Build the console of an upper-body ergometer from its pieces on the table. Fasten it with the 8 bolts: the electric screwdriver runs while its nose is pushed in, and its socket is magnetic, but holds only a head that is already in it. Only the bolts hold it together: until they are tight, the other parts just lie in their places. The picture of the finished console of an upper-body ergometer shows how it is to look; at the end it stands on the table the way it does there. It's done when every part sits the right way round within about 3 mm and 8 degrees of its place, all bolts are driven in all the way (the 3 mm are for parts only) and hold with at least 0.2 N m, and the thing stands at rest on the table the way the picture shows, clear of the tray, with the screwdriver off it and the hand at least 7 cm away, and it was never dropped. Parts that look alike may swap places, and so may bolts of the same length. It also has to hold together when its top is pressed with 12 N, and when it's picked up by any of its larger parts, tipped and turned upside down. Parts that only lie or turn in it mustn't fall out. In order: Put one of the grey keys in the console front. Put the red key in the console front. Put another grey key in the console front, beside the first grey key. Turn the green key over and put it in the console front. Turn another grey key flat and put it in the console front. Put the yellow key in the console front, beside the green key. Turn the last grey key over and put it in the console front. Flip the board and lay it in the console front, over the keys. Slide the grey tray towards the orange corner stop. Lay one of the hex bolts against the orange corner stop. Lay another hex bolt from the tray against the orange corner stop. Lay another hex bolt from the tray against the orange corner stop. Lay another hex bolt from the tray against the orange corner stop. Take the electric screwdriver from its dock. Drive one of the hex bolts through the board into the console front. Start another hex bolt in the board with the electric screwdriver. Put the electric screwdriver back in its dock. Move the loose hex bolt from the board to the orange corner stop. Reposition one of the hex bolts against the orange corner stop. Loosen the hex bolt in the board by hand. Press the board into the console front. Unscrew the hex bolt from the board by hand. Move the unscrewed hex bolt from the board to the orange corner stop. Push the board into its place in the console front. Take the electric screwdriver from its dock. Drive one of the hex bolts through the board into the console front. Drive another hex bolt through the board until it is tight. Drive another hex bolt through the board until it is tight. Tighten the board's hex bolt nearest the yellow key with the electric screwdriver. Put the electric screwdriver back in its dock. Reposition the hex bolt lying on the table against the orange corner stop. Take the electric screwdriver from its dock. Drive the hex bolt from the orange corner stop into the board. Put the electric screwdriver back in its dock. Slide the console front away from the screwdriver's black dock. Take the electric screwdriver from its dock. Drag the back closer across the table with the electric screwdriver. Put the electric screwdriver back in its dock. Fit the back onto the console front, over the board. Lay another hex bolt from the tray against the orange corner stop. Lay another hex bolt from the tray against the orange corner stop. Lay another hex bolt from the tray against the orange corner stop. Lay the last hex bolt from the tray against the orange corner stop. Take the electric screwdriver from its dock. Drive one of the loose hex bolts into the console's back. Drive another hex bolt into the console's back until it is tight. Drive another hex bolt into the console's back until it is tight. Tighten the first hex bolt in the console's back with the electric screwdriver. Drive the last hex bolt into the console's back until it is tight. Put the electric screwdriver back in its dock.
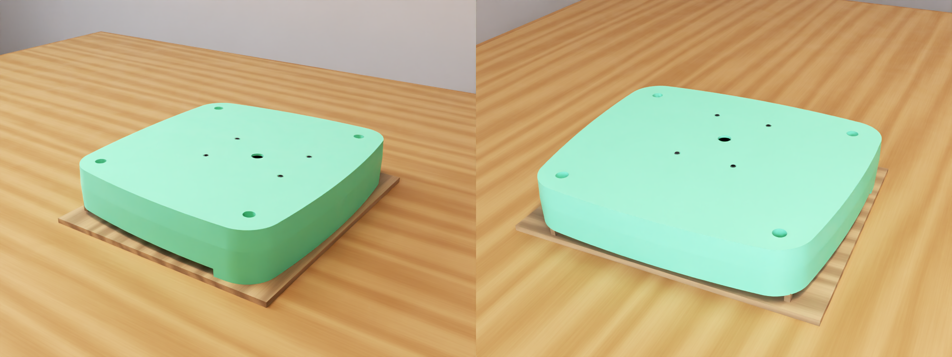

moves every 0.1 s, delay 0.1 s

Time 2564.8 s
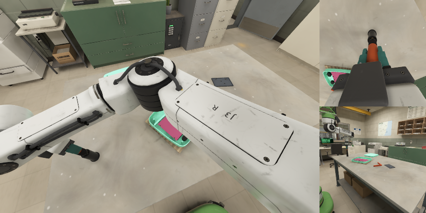C556 R411615273500600501406499534030e494543291 E480556

R500498500
hold
R500499500
R500502500
R500503500
R500503500
R500502500
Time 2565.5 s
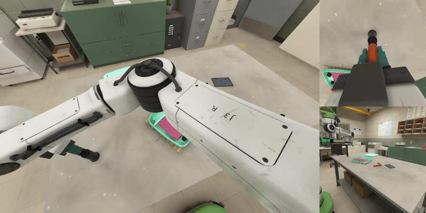C556 R411617273500600501406500534030e494544291 E480556

hold
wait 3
R500502500500500500514
hold
hold
hold
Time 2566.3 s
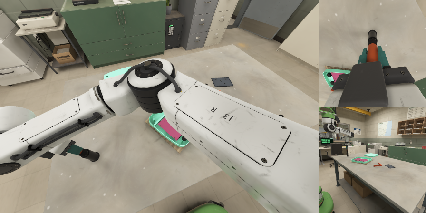C556 R411617273500600501406500534032e494544291 E480556

hold
hold
R500499500
hold
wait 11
R500491500
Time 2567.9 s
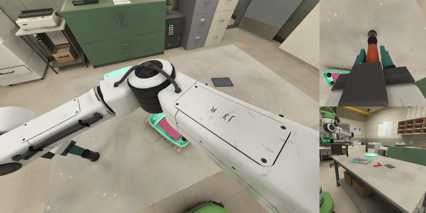C556 R411617273500600501406500534044e494544291 E480556

R500478500
R499464500
R500456501500500500486e501474505
R504460511500502500500
R511473522500504500500
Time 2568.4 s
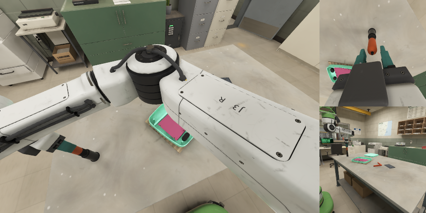C556 R412600275499600501406499535044e496535293 E480556

R517491534499505500500
R520502541499506500500
R522509544499508500500e525503515
R523510544500508500500
R526510544500508500500
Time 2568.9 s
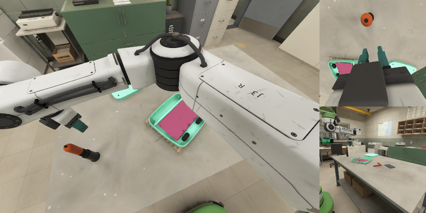C556 R422601295499600500411499546030e508536301 E480556

R528513544500508499500
R529511544500507500500e528505513
R531512541500507500500
R532511539499508500500
R532510537499508500500e527504509
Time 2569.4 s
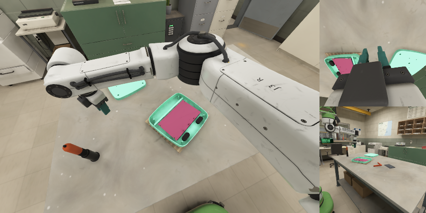C556 R437607317500600499418500557030e522539307 E480556

R533511537500507500500
R535510537500507500500
R536509535500508500500e529504506
R538511533500508500500
R540511531500507500500
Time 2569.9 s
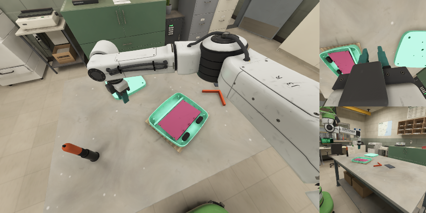C556 R462610337499600499427500568030e543539312 E480556

R542512530500507500500e531505503
R543512528500508500500
R543511527500508500500
R544511526500507500500e530504499
R544512525500507500500
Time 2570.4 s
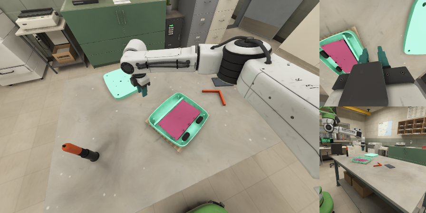C556 R484616352499600498436501577030e559542313 E480556

R545511523500508500500
R547510520500508500500e531504497
R548508519500507501500
R547508518500507500500
R547509516500507500500e527503494
